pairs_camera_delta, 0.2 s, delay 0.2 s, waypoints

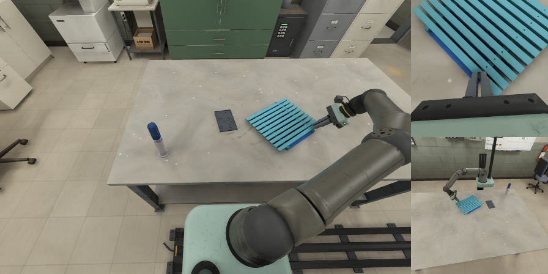R 564 -59 815, -52 43 74, 13 -81 57, 6. Base. Camera 674, 0 -57 -82

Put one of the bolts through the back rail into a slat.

position x=+1 y=+1 z=+1 rotation rx=+0.4 ry=+0.0 rz=+0.2 grip=-6 | base forward=+0 left=+0 turn_left=+0.0
